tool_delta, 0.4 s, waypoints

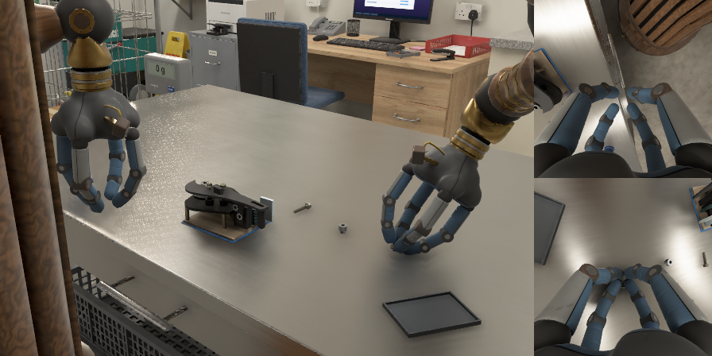R 235 462 869, -50 86 -8, 11 15 98, 16, tips 0 -18 179, 17 0 179, 0 18 179, -18 0 179. L -264 380 857, 0 100 0, -18 0 -98, 29, tips 0 24 179, 24 0 179, 0 -24 179, -23 1 179. Base. Camera 488, 0 37 93, 100 -1 0

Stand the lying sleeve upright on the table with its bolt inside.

R503499495500500500500t500500500i500500500m498501500r500502500 L499499501500500500499t500500500i500500500m500500500r500500500 B500500499
